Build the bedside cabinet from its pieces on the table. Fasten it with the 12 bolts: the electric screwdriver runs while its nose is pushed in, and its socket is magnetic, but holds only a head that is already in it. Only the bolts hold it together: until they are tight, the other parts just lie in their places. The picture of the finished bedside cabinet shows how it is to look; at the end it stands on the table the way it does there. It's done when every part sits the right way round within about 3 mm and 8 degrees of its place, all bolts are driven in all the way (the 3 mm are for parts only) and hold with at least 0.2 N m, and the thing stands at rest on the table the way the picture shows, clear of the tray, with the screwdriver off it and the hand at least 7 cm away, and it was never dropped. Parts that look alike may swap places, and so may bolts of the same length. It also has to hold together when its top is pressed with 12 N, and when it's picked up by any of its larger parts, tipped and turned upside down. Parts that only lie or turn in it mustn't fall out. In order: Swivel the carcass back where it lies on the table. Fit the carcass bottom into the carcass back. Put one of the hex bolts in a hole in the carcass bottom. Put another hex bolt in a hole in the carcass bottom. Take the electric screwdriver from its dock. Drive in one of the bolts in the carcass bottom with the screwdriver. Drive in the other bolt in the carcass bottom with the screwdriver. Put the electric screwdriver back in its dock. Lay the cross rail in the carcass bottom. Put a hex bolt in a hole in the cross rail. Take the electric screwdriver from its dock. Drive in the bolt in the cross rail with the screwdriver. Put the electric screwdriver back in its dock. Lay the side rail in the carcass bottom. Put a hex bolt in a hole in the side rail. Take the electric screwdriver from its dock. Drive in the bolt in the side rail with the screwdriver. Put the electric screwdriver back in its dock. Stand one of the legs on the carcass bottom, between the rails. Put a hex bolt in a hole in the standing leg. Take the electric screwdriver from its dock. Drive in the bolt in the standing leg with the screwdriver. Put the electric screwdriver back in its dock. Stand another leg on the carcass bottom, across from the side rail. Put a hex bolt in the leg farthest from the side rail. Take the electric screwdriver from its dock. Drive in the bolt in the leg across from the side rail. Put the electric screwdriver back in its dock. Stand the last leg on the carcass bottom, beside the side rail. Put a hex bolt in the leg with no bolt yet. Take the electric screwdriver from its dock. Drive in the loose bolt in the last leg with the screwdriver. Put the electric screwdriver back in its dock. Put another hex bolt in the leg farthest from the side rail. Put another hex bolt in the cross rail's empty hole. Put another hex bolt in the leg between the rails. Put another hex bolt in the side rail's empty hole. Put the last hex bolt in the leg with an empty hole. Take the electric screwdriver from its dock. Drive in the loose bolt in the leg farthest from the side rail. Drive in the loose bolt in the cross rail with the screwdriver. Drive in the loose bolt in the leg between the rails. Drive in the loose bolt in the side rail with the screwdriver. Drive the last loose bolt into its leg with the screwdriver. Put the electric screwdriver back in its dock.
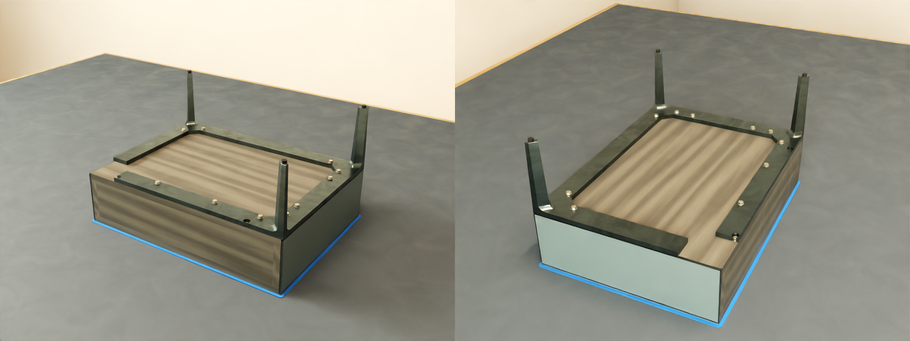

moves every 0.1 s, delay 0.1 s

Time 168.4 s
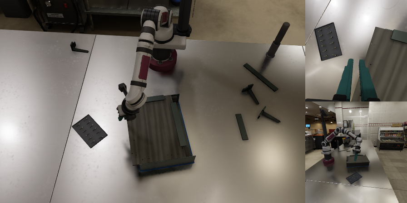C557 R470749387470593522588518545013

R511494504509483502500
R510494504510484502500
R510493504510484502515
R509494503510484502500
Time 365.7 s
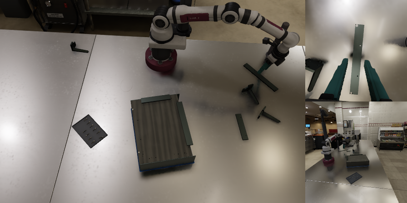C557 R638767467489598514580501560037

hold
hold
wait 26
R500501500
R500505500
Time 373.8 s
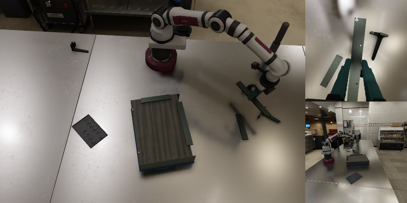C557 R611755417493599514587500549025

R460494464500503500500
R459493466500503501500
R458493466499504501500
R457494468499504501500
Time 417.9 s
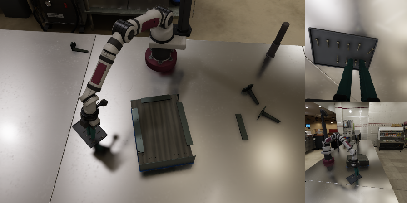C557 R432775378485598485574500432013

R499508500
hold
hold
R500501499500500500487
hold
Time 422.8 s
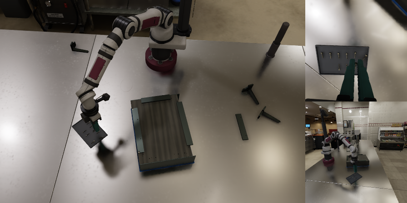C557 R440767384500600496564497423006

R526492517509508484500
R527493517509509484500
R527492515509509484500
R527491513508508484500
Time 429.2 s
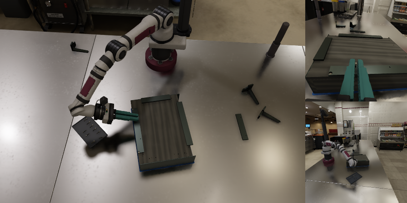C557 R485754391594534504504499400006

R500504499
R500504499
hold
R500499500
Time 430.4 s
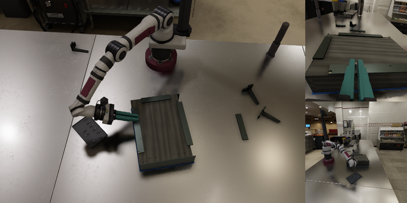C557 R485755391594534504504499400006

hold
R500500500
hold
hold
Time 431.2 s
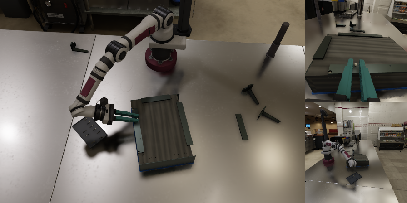C557 R485755391594534504504499400013

hold
hold
hold
hold
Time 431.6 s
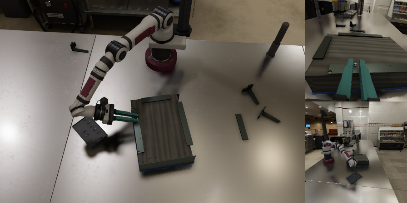C557 R485755391594534504504499400013

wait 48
R500497500
R500494500
R502489500
R506485501500498501500
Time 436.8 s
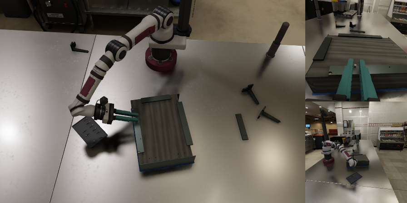C557 R485753391594534503504499400013

R514481502500495503500
R522480502500492504500
R530481503500488506500
R537483505499485508500
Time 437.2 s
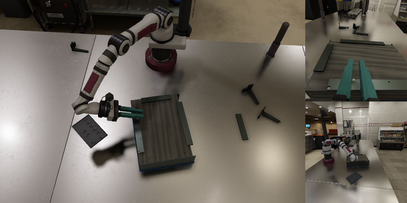C557 R492746391592539511512499401013

R540485506499484509500
R541487507499483509500
R540488507498483509500
R538489507497483508500
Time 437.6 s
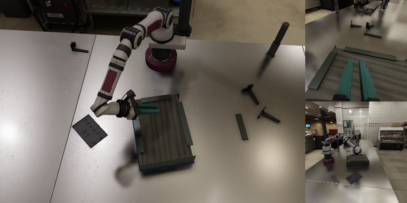C557 R509740394581551530535500406013

R537489508497483508500
R537489509496483509500
R537491509496483509500
R536493509495484508500
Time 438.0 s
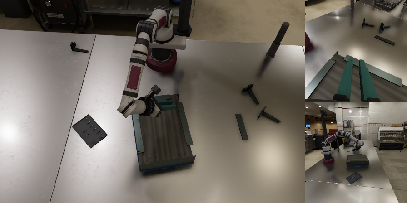C557 R524735397564562545556502417013

R535494509495484507500
R534495510494484507500
R535495511494484507500
R535495511493484507539
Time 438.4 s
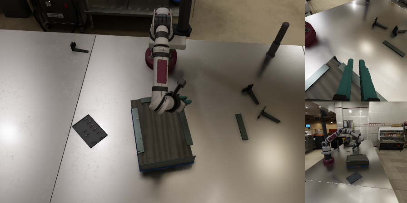C557 R539733401544573552574503433013

R534495510493484506500
R534496510492484505500
R535496510492484505500
R536497511492484505500
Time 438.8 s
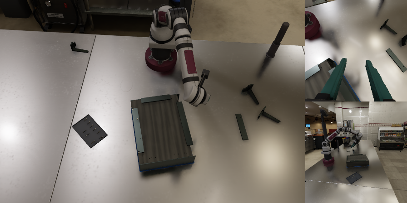C557 R553731406525582552587504452051

R535497512491484504500
R534496513491484503500
R534496514491484502500
R535495515490484502500
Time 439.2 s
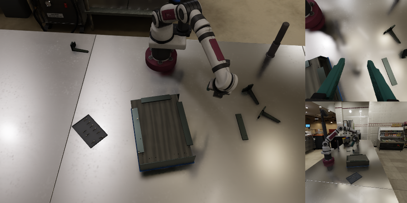C557 R570730412505590544597506476052

R535496516490484501500
R535497516490485501500
R535496517490485500500
R536494520490484499500
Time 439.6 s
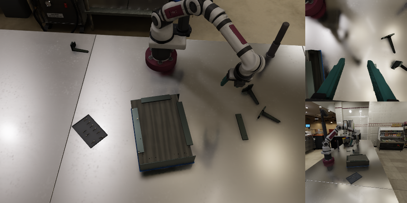C557 R583729418495595531600506495052

R537492523490484499500
R538492525490484498500
R538494527491484497500
R539495529491484497500
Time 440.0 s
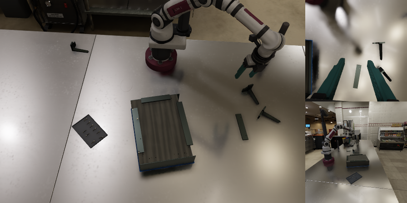C557 R598726427491598515598506518052

R539494531491484496500
R539494533491484495500
R537494534492484495500
R536494536492484494500
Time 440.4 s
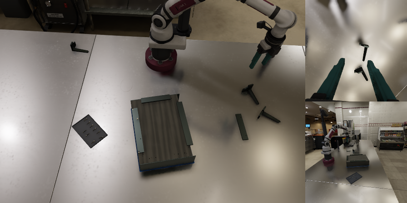C557 R614723441494600500591506540052

R535495539493484494500
R534496541493485493500
R532496542493485493500
R530496543494485493500
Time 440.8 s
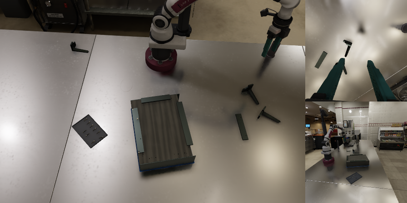C557 R629721457503599488581504559052

R530498544495485493500
R530499546495485492500
R527500548496485492500
R523502550497486492500
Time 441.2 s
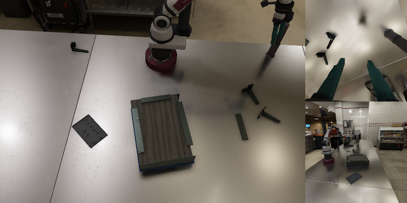C557 R643720479518597481564503577052

R521503552497486492500
R521504553497486492500
R519507547498487493500
R517512538499490494500
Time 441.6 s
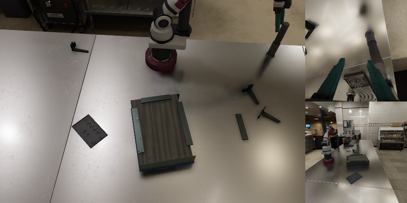C557 R651722500531593481548502588052

R515515526499493495500
R513517517500495497500
R510516508501497498500
R507514502
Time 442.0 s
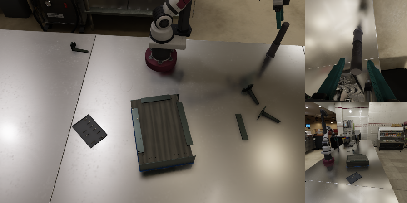C557 R657728508537591483541501591052

R504509499
hold
hold
hold
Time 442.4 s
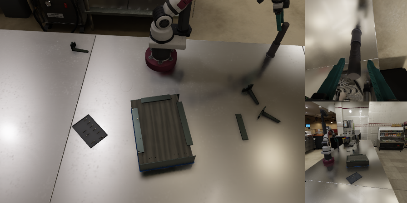C557 R658730508538591483541500591052

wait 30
R501503499
R503509497
R507518495
R511526494
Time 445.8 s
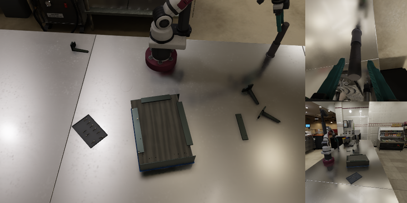C557 R659733507537591483541500591052

R512530494
R512529494
R509522495
R506513498
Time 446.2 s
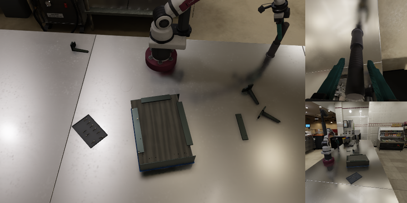C557 R664745505537591483541500591052

R503505500
hold
hold
R500500500499499500460
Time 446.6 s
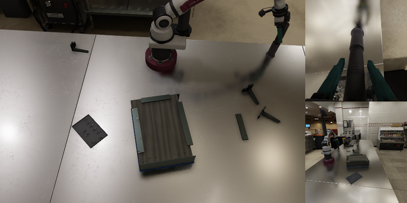C557 R665747504537591483541500591052

R500500500499500500460
R500500500500500500460
R500500500500500500467
hold
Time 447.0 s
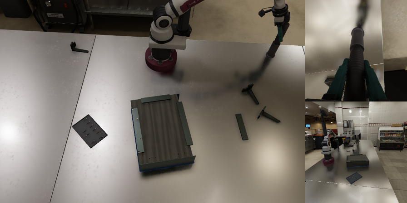C557 R665747504537591483541501591032

hold
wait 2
R500500500501500500500
hold
hold
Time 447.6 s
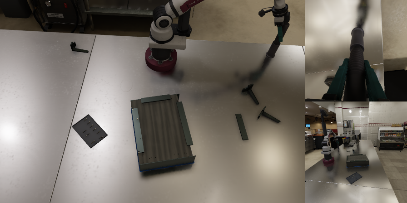C557 R665747504537591483541500591032

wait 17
R500498501
R500495501
R499488501
R499482500
R500473498
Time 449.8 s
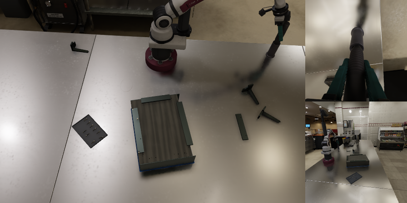C557 R664744505537591483541500591032

R501467497
R500459497
R499454497
R498458490499500501500
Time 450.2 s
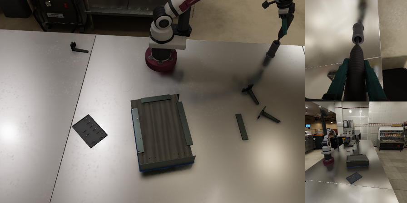C557 R664732504537591483541500591032

R497466481499500502500
R496479468499499503500
R495489458498499504500
R491497451498499505500
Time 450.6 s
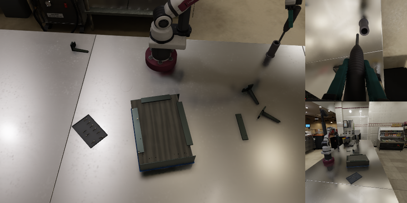C557 R663717494534592483540502592032

R487501447498499505500
R484502446498499505500
R483502447499499506500
R481502448499499506500
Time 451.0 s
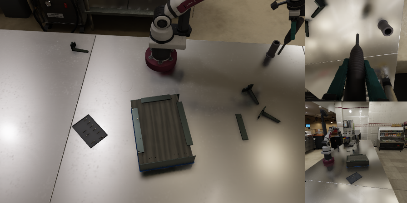C557 R657718472528594481538507592032

R479502449499499506500
R476502451500498505500
R473501452500498505500
R470500452501498505500
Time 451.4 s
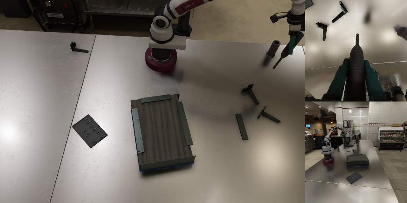C557 R648719451522596483534509593032

R469500451501498505500
R469499453501498505500
R469498456501498505500
R468499457502498504500
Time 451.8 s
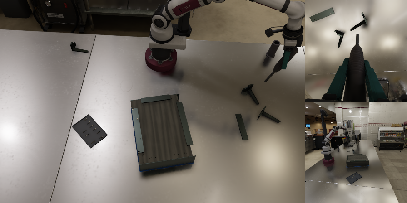C557 R637719434516597485531509595032

R465500457502498503500
R463501459502498503500
R462500464502498503500
R460501466503498503500
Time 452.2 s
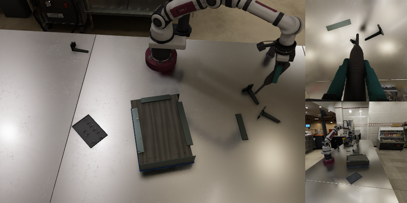C557 R623719416513599489528507596032

R458502466503498502500
R454501466503497502500
R451499468503497502500
R451499471503497501500
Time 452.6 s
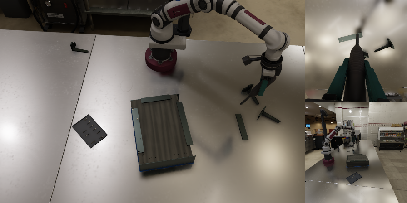C557 R603720400511599495523503597032

R451500474503498500500
R451500477503498500500
R451499479503497500500
R449499482503497499500
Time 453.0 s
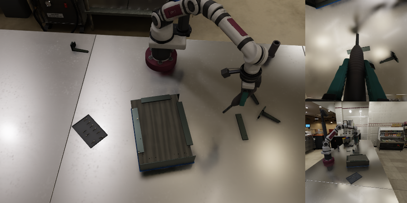C557 R585720391511599499520499598032

R448499485503497499500
R447498487503497498500
R446499488502497498500
R445499491502497497500
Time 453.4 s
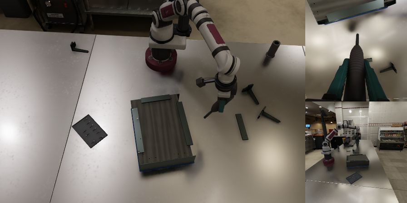C557 R561719383515599504515493599032

R445499493502497497500
R446497495501497496500
R447496497500497495500
R447495499500497495500
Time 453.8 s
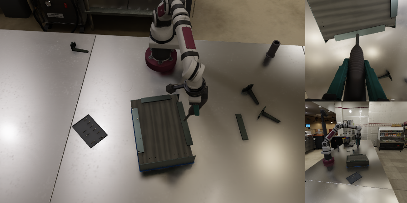C557 R541719381520598507511491599032

R447496502500497495500
R446496506499498495500
R445495510498498495500
R446495513497497494500
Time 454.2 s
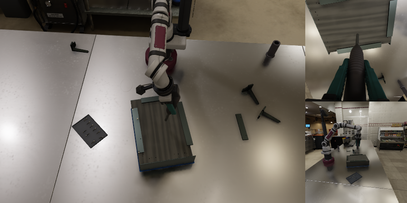C557 R519717381529596506506491599032

R449496515497497494500
R453498515497498495500
R458500515496498496500
R468503511497498497500
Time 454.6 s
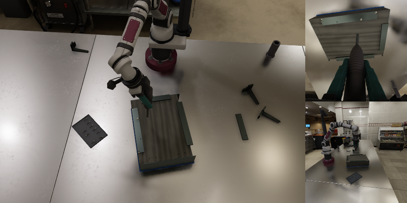C557 R495716388538592502502497600032

R478505508498499498500
R489507504499499499500
R496506502
R500504500500500500500
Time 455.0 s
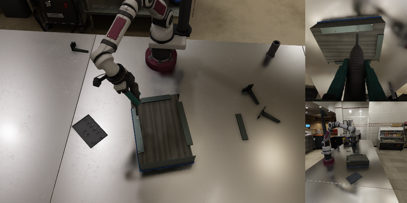C557 R487718391541591500500500600032

R500501500
hold
hold
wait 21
R501503500
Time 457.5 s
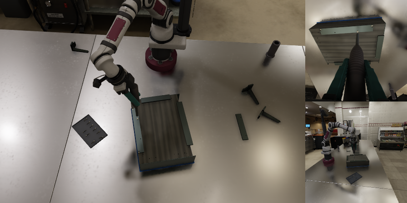C557 R487719391541591500500500600032

R503508500
R504508500
R502505500
R500502500
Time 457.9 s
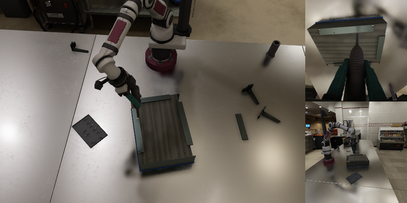C557 R488722391541591500500500600032

R499501500
R500501500
R500502500
R500502500
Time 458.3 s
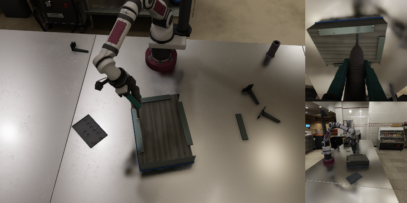C557 R488723391541591500500500600032

R500501500
R500501500
R500502500
R500502500
